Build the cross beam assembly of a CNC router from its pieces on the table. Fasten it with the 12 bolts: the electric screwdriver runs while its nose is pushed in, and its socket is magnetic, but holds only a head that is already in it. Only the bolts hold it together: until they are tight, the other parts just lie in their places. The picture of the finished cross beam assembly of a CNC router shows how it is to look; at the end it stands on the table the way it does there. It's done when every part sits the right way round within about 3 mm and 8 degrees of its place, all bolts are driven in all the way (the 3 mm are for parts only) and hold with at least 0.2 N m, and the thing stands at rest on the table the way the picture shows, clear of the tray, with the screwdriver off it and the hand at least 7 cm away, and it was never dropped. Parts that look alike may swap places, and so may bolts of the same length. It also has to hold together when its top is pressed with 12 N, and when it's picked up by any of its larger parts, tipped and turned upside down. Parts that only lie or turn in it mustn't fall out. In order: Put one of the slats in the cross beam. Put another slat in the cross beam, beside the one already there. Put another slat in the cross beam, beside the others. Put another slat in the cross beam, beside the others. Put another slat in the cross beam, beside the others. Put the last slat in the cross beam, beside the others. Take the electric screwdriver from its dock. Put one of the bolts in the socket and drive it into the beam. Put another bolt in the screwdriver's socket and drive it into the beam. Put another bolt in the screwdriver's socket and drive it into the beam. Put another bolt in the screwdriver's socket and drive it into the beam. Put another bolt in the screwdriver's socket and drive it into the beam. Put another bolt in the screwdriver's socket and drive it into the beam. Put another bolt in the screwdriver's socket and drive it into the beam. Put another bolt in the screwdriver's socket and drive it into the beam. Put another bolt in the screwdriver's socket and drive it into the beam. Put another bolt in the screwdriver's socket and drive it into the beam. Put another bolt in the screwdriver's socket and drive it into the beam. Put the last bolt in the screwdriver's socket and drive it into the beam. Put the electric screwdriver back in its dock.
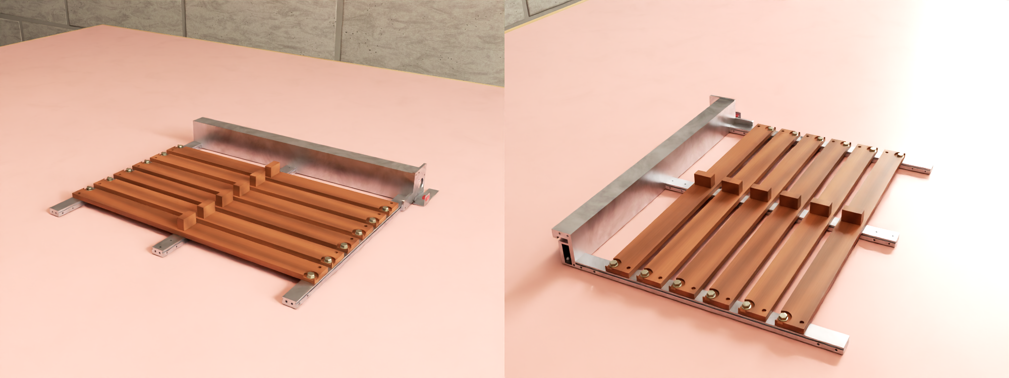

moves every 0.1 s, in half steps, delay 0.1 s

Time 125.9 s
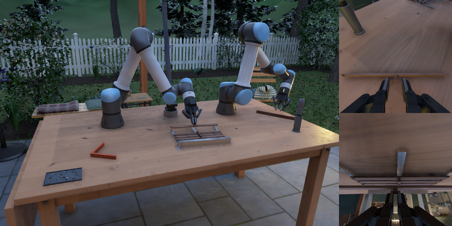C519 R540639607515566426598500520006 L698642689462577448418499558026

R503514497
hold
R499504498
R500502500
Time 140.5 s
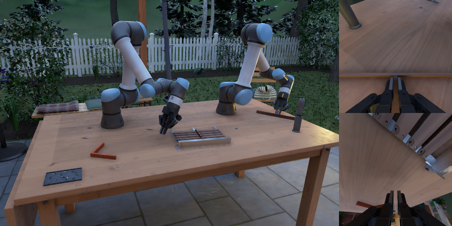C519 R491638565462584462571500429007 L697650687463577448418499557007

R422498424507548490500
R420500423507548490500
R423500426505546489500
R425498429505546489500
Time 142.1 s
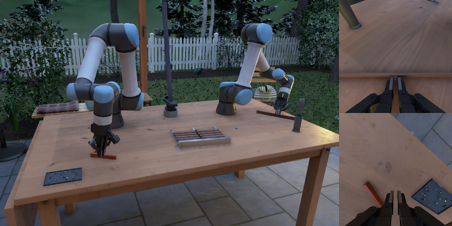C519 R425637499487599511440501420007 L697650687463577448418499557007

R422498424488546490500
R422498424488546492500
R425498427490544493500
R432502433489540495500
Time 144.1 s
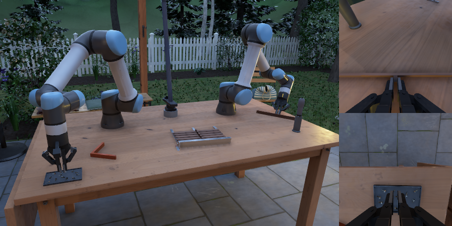C519 R396638471501600500406500466007 L697650687463577448418499557007

L500486500
L498474499
L494464498501500498500
L484462491503498497500
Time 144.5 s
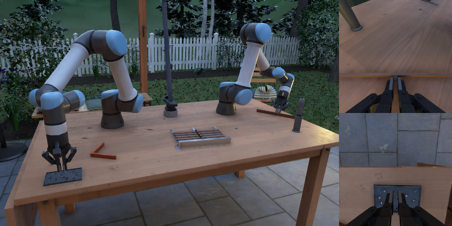C519 R396638471501600500406500466007 L696647687463577448418499557007

L470466483507494496500
L449476473512492493500
L431486466517490490500
L418494458522488488500
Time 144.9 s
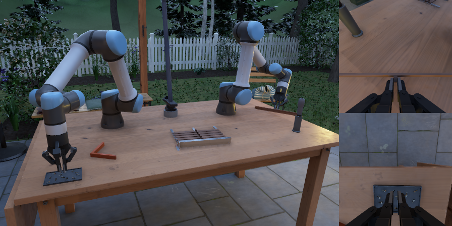C519 R396638471501600499406500466007 L690640684468581451416499554007

L411498454525488486500
L407498455524488488500
L404496456524486488500
L404496456526486489500
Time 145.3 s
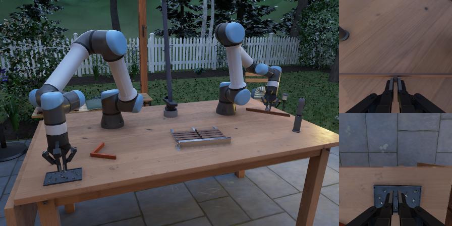C519 R397638471501600499406500466007 L671639674481591463411500545007

L404496456526486491500
L405496454525488493500
L404496452525488493500
R500500500 L404496450527486493500
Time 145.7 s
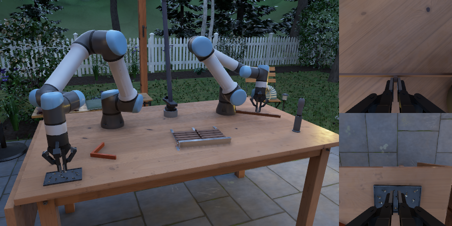C519 R397638471501600500406500466007 L650639665492598480406500535007

L408496451526486495500
L407496453526486495500
L407498453524486495500
L406498452524486495500
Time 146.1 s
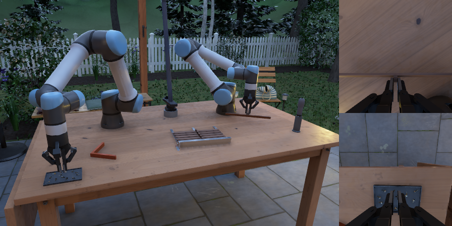C519 R396638471501600500406501466007 L630638655500600500403500525007

L403498453526486495500
L401498453528486498500
L403498453525486499500
L403498453527486499500
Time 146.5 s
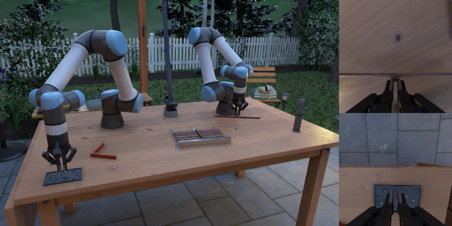C519 R397638471501600500406500466007 L610637645505598520401502515007

L405498454527486501500
L404498452528484504500
L406496452526484503500
L404496452528484504500
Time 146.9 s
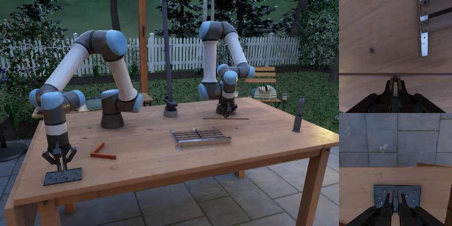C519 R397638471500600500406500466007 L589637635504592539400502505007

L404494452528484504500
L403494453527482506500
L401496453527482506500
L405496454529484506500
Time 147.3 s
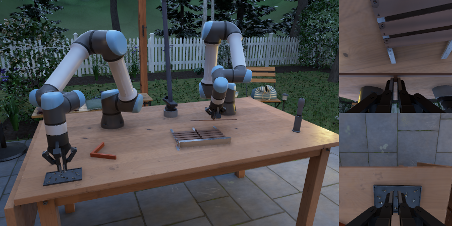C519 R397638471500600500406500466007 L568636624499583556400502495007

L411498456527484508500
L420504460524484509500
L431512466521486508500
L451520474515490504500
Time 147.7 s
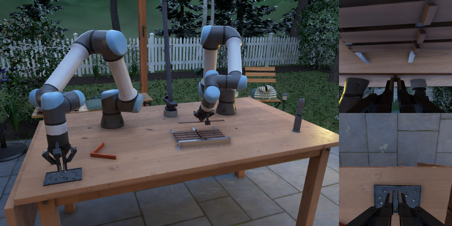C519 R397638471500600500406500466007 L549636615490570570401502485007

L472524482509494505500
L486520490
L495514496501498502500
L499508498
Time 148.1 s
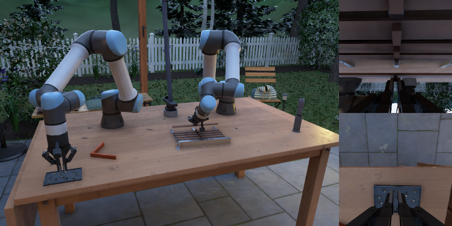C519 R397638471501600500406500466007 L541641612486564575402501481007

hold
L502500499
hold
hold
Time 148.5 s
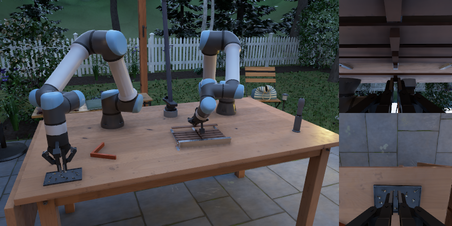C519 R396638471501600500406500466007 L541642611485564575402500480007

hold
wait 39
L499504498500498500500
L499508496
L499508498499498502500
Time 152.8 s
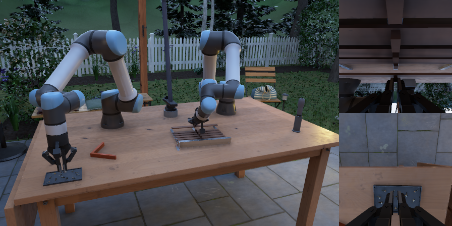C519 R397638471501600500406500466007 L541643611485564575402500480007

L499508498
L501510498
L502512501
L500512500
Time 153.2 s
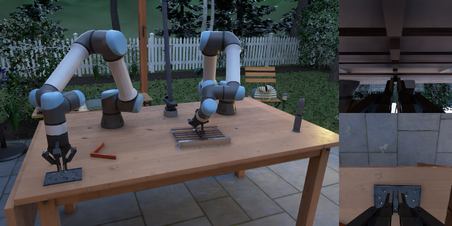C519 R397638471501600500406500466007 L541645610484564575402500479007

L500510500
L500508500
hold
L500504500
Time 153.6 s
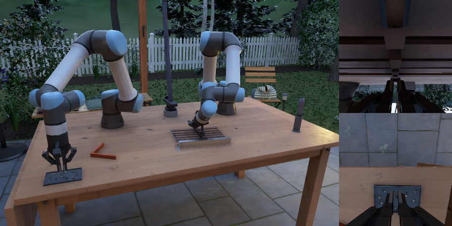C519 R397638471501600500406500466007 L541647610484564575402500479007

L502504501
hold
L500502500
L500504500
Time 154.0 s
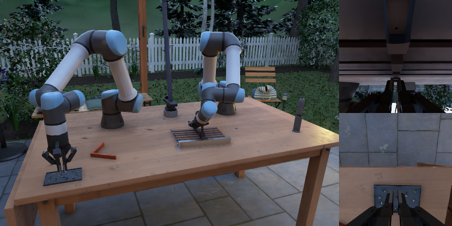C519 R396638471501600500406500466007 L541647611484564575402500479007

L500504500
L500500500
hold
hold
hold
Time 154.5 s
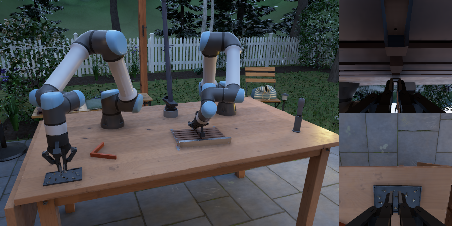C519 R397638471501600500406500466007 L541648611484564575402500479007

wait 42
L500500500500500500519
hold
hold
hold
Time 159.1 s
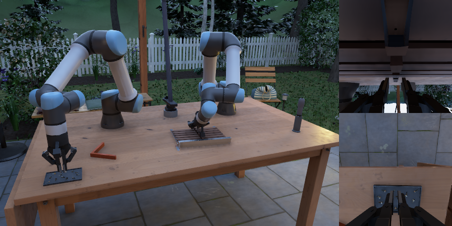C519 R397638471501600500406500466007 L541648611484564575402500479025

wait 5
L501498498
L501494498
L501490496
L504482493
